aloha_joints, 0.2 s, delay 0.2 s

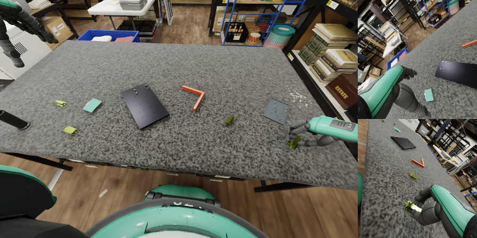R joints 52 111 -72 120 133 -33 -66, 356 -384 98, 3 4 -100, 69 72 5, 10, tips 16 36 123, 24 61 125, 6 61 125, -10 43 55, -22 42 51. L joints 21 71 27 117 75 -99 17, 426 417 346, 0 0 -100, -100 0 0, 96, tips 15 12 123, 21 -106 124, 4 -106 125, -13 -107 122, -28 -104 102. Torso joints 231. Base. Camera 136 8 509, 55 7 -83, 10 -99 -1
[0.371, 1.238, 0.470, 2.038, 1.312, -1.735, 0.301, 1.00, 0.015, 0.012, 0.123, 0.021, -0.106, 0.124, 0.004, -0.106, 0.125, -0.013, -0.107, 0.122, -0.028, -0.104, 0.102, 0.900, 1.936, -1.250, 2.087, 2.329, -0.579, -1.150, 0.10, 0.016, 0.036, 0.123, 0.024, 0.061, 0.125, 0.006, 0.061, 0.125, -0.010, 0.043, 0.055, -0.022, 0.042, 0.051, 0.231, 0.000, 0.000, 0.000]

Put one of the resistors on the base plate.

[0.366, 1.231, 0.477, 2.033, 1.309, -1.737, 0.293, 1.00, 0.015, 0.012, 0.123, 0.021, -0.106, 0.124, 0.004, -0.106, 0.125, -0.013, -0.107, 0.122, -0.028, -0.104, 0.102, 0.898, 1.938, -1.247, 2.093, 2.324, -0.576, -1.143, 0.00, 0.017, 0.045, 0.120, 0.023, 0.056, 0.124, 0.006, 0.058, 0.123, -0.010, 0.044, 0.055, -0.022, 0.042, 0.051, 0.231, 0.000, 0.003, 0.000]
